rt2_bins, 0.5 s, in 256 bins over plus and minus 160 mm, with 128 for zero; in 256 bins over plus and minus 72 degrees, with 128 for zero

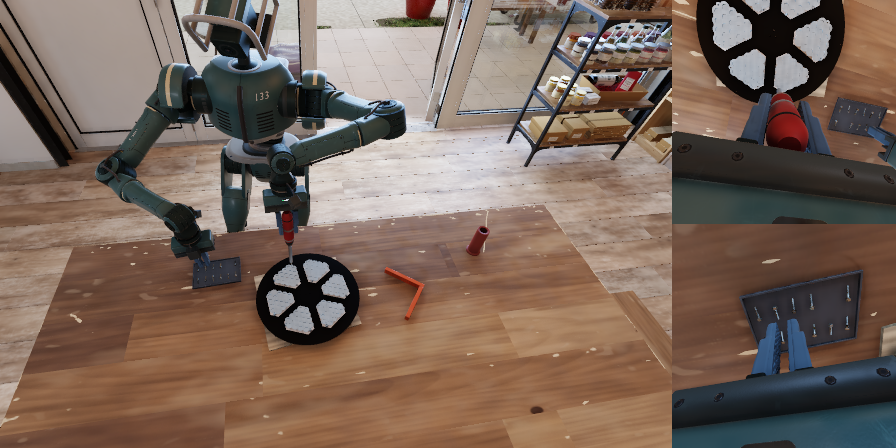R 465 -107 52, -2 7 -100, -27 96 7, 10. L 458 164 222, 25 6 -97, 23 -97 0, 30. Base. Camera 1100 282 983, -66 1 -75, -2 100 4

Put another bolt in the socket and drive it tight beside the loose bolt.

0 127 124 113 122 126 136 232 128 128 128 128 128 128 255 128 128 128
